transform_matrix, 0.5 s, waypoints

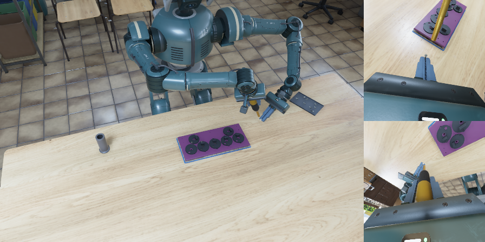R 434 171 230, -17 46 -87, -45 -82 -35, 30. L 402 279 55, 26 -70 -66, -94 -35 0, 2. Base. Camera 1074 -352 1031, -61 20 -77, 31 95 1
right matrix: 0.879 -0.447 -0.167 0.434 -0.332 -0.824 0.459 0.171 -0.343 -0.348 -0.872 0.230; gripper: 0.030
left matrix: 0.229 -0.939 0.258 0.402 -0.620 -0.345 -0.705 0.279 0.751 0.002 -0.661 0.055; gripper: 0.002
base: 0.000 0.000 0.000

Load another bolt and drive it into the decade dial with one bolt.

right matrix: 0.878 -0.448 -0.169 0.434 -0.328 -0.819 0.471 0.175 -0.350 -0.358 -0.866 0.226; gripper: 0.000
left matrix: 0.229 -0.939 0.258 0.402 -0.619 -0.345 -0.705 0.279 0.751 0.002 -0.661 0.055; gripper: 0.000
